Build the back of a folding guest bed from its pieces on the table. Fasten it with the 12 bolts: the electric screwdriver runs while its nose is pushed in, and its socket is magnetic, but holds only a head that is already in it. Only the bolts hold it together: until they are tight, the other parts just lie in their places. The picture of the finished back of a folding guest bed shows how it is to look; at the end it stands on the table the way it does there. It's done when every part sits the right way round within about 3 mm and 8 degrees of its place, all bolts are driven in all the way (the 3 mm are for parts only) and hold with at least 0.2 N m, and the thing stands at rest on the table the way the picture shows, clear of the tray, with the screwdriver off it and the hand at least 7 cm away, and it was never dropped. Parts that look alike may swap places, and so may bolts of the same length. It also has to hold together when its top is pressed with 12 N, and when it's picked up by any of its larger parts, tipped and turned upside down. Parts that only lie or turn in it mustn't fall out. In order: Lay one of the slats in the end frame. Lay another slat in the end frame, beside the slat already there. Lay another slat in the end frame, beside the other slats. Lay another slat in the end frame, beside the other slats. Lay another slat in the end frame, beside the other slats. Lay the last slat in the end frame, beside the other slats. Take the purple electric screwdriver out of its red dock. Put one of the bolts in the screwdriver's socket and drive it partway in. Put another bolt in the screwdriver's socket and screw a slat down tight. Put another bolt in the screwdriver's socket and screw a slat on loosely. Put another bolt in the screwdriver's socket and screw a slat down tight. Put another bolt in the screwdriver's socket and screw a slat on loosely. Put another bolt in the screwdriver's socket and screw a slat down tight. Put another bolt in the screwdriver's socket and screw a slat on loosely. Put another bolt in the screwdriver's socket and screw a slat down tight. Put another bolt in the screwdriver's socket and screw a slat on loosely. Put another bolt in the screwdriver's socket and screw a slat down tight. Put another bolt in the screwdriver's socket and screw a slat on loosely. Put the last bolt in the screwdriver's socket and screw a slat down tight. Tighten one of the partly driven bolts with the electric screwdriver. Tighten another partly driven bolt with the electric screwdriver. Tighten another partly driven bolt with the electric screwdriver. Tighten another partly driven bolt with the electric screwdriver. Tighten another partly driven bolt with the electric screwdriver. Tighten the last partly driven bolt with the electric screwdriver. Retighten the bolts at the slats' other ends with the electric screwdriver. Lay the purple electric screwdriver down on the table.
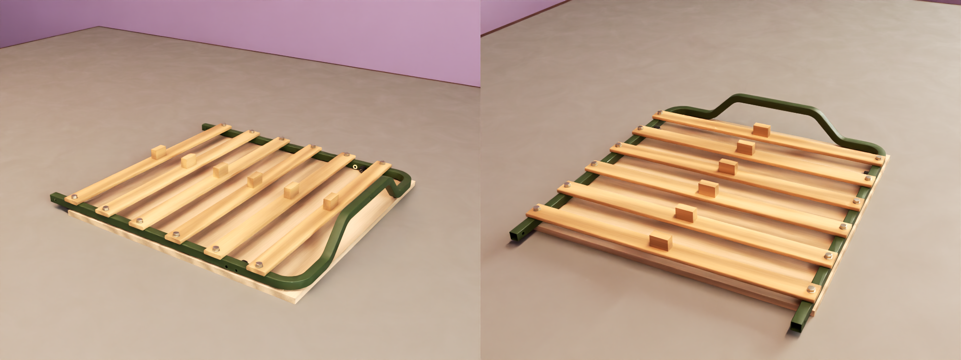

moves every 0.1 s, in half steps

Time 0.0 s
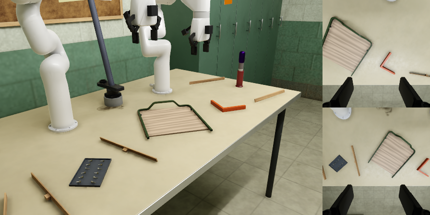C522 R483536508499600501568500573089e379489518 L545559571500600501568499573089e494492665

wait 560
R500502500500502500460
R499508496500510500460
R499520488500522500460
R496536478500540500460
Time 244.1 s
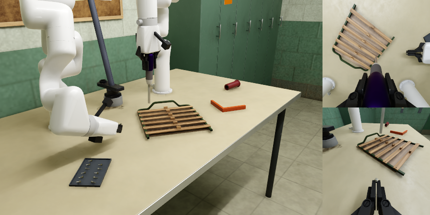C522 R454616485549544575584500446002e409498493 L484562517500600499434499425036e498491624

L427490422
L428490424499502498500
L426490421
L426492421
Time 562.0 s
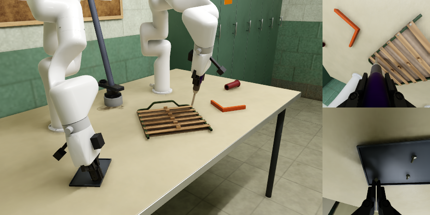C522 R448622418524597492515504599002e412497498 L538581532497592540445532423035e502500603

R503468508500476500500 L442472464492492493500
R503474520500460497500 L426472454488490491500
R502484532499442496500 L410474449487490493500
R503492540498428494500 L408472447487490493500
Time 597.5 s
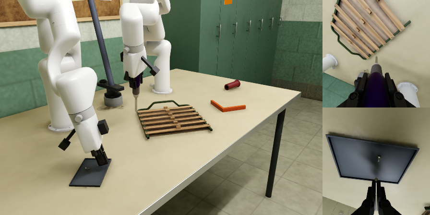C522 R450620436526597499490504599002e401492504 L471576512499594533448528419035e484507595

R503478520499456496500 L452446426469488489500
R501488527498440491500 L451446421467486487500
R503494530496426488500 L447442419466486489500
R506498534495422486500 L459452431470488490500
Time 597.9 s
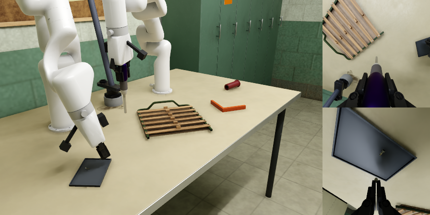C522 R451618442530595509447509584002e398491506 L460565496504599510459511410035e480510593

R505498532495422484500 L466468440474490492500
R503498533494422479500 L480492458482492496500
R503500533493424478500 L490510475489496499500
R505498532492426476500 L500518487494498499500
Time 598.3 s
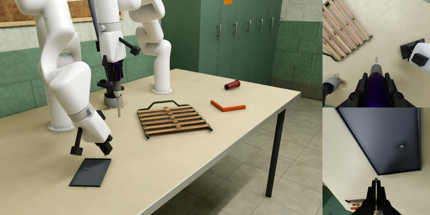C522 R452617450535591523412523541002e397491506 L456564488507600499463501407035e477513591

R503498530492426473500 L500516497
R503498530490426470500
R504500535490428467500
R503498533487430464500
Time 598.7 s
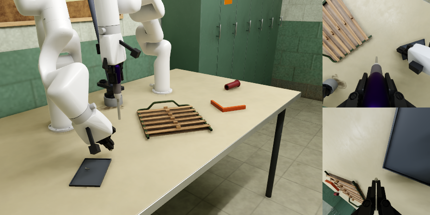C522 R452617456538586534409542496002e397491504 L457566488507600498463501407035e477512592

R503498533488430461500
R503498533487432460500 L500500500
R503498533487434457500
R505498532486436455500
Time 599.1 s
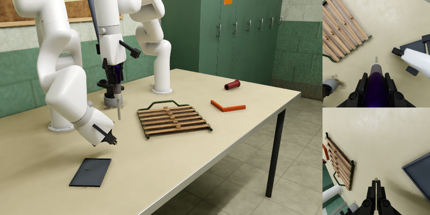C522 R453616463543578545439562451002e398492502 L457566488507600498463501407035e477513592

R502498532486436453500
R502498532485438451500
R503498530485442448500
R506498534484442447500
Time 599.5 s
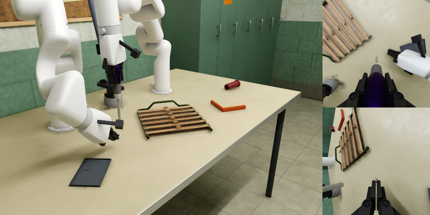C522 R453616471546567558497566425002e399493499 L457566488507600498463501407035e477513592

R503498533483446445500e513508485
R502496532482446441500
R502498532482448441500
R503498530482452438500
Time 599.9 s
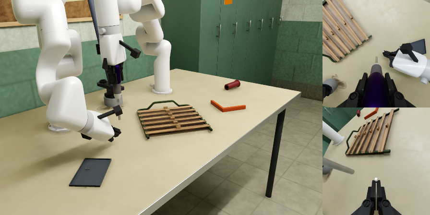C522 R453615477548557567551544426002e401495496 L457566488507600498463501407035e477513592

R504500535482454438500
R503498530482460441500
R504498528485466448500
R500498520489476460500
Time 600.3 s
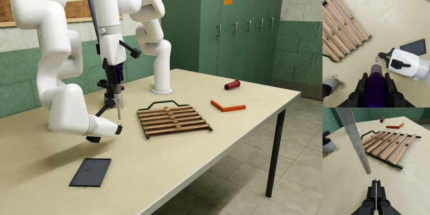C522 R454616483549547573579512440002e402497491 L457566488507600498463501407035e477513592

R501500514494484472500
R500500503496494488500
hold
R500500500500500500500
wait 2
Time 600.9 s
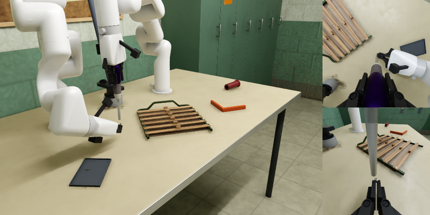C522 R454616484549543576584500446002e403498490 L457566488507600498463501407035e477513592

hold
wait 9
L502504499
L502510496
L505514496
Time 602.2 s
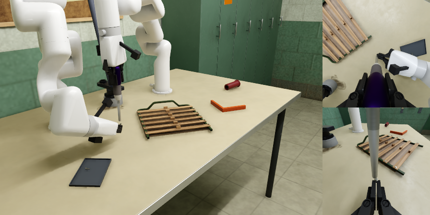C522 R454616484549543576584500446002e403498490 L457568487507600498463501407035e477513592

L503514498
R500498500 L503510498
L500508497
L500504500
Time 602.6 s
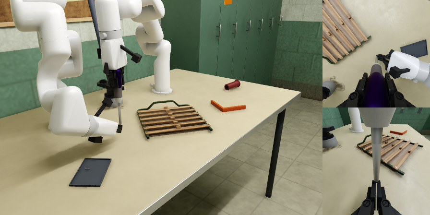C522 R454616484549543575584500445002e403497490 L457570487506600498463501407035e477513591

L498504501
hold
hold
hold
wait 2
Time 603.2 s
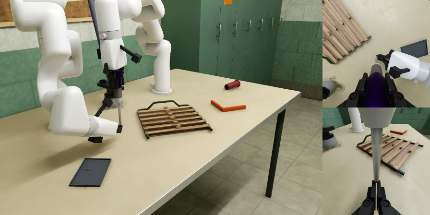C522 R454616485549544575584500446002e403497490 L457570487507600498463501407035e477513591

hold
hold
L501502504
L502500506
L502500506500500500500
